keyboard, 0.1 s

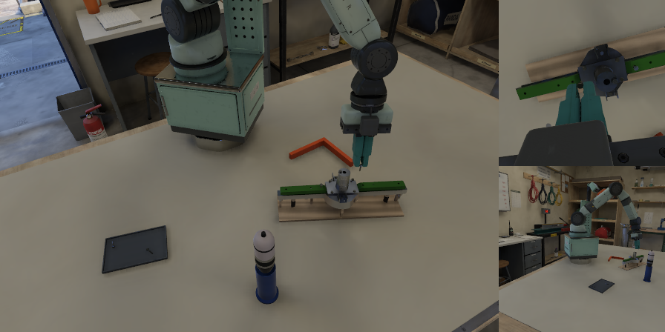R 213 513 556, -1 97 -23, -100 1 7, 6. Camera 670, -5 68 73, 100 7 0

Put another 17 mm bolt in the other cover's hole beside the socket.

> d6 f10 w4 k1 q1 x6
